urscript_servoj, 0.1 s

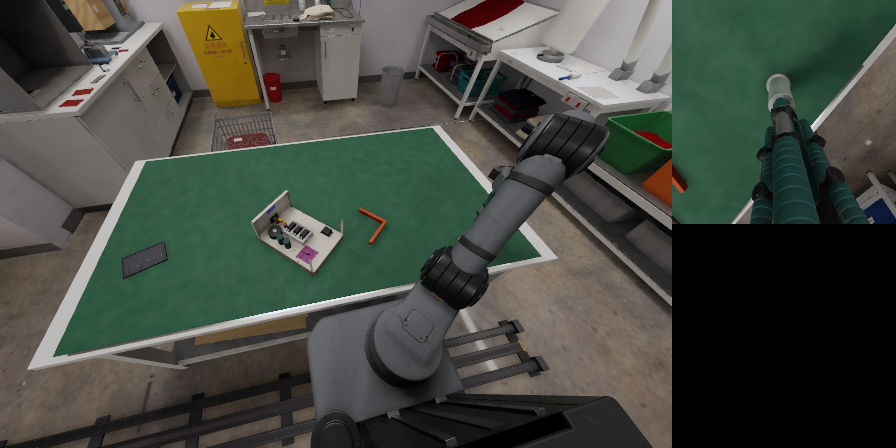R joints 56 0 33 90 -18 67 -59, 371 -462 152, 0 1 -100, -27 -96 -1, 30. Torso joints 706. Base. Camera 12 152 772, 58 -13 -80, -22 -98 0
servoj([0.9793, 0.0015, 0.5779, 1.5695, -0.3222, 1.1700, -1.0271])
rq_move(196)
set_torso([0.706])
set_base([0.000, 0.000, 0.0000])

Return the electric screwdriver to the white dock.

servoj([0.9695, 0.0053, 0.5938, 1.6014, -0.3137, 1.1114, -0.9977])
rq_move(255)
